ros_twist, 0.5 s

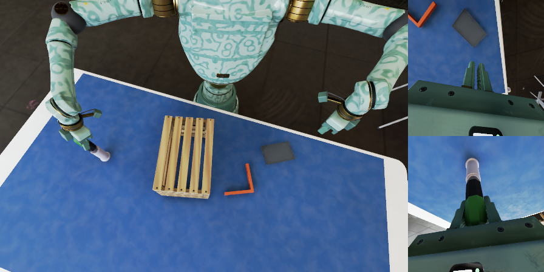R 507 -552 186, 24 -18 -95, 58 81 -1, 34. L 449 353 286, 0 0 -100, -71 70 0, 7. Base. Camera 766 -79 910, -40 0 -92, -4 100 2

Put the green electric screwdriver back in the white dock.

right_twist: {linear: {x: 0.000, y: 0.000, z: -0.002}, angular: {x: 0.00, y: -0.01, z: 0.00}}
right_gripper: {position: 0.052}
left_twist: {linear: {x: 0.000, y: 0.000, z: 0.000}, angular: {x: 0.00, y: 0.00, z: 0.00}}
left_gripper: {position: 0.009}
cmd_vel: {linear: {x: 0.000, y: 0.000}, angular: {z: 0.000}}
